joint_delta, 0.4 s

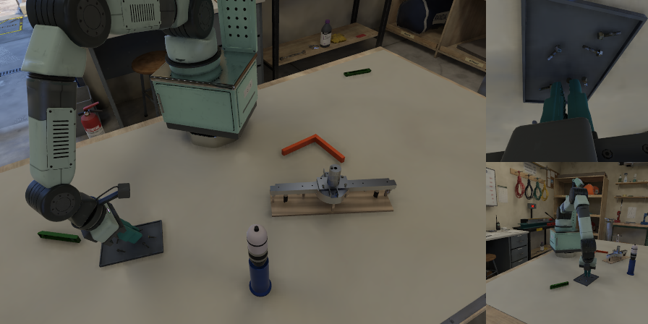R joints 4 66 0 84 16 53 19, 469 -15 32, -34 24 -91, -58 -82 0, 8. Camera 799 422 670, -68 -28 -68, -32 94 -7

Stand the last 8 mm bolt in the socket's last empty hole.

R496492503525500483496501
